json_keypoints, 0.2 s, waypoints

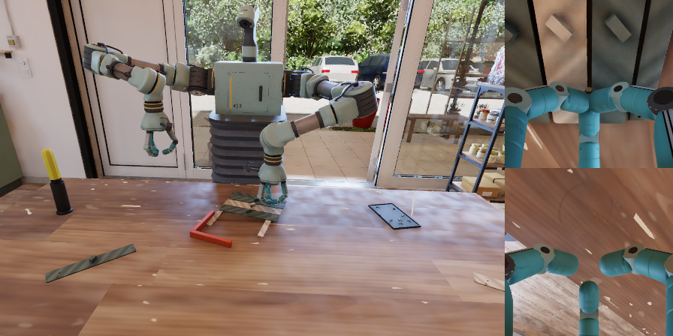R 367 -290 174, 0 0 -100, 28 -96 0, 21, tips 0 -19 133, 16 9 132, -16 10 133. L 414 100 27, 0 0 -100, -97 -23 0, 0, tips 0 8 133, 6 -4 133, -7 -4 133. Base. Camera 1271 66 511, -92 -3 -38, -5 100 2
{"right": {"points": [366.8, -289.9, 293.8, 361.4, -270.0, 173.8, 373.0, -309.9, 173.9], "thumb": [0.0, -18.6, 133.0], "index": [16.4, 9.3, 132.1], "middle": [-16.2, 9.5, 132.7]}, "left": {"points": [413.4, 100.3, 146.7, 404.0, 97.6, 26.7, 423.4, 102.2, 26.7], "thumb": [0.0, 7.8, 133.2], "index": [6.4, -3.9, 133.4], "middle": [-7.1, -3.9, 132.7]}, "base": [0.0, 0.0, 0.000]}

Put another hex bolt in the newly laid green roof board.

{"right": {"points": [366.3, -289.7, 294.0, 360.7, -270.0, 173.9, 372.4, -310.4, 174.1], "thumb": [0.0, -18.6, 133.1], "index": [16.3, 9.3, 132.2], "middle": [-16.8, 8.9, 132.6]}, "left": {"points": [413.1, 100.2, 136.8, 404.3, 97.3, 16.8, 423.7, 102.1, 16.9], "thumb": [0.0, 5.0, 131.0], "index": [4.3, -1.0, 131.4], "middle": [-4.3, -2.2, 130.9]}, "base": [-0.6, -0.4, -0.001]}
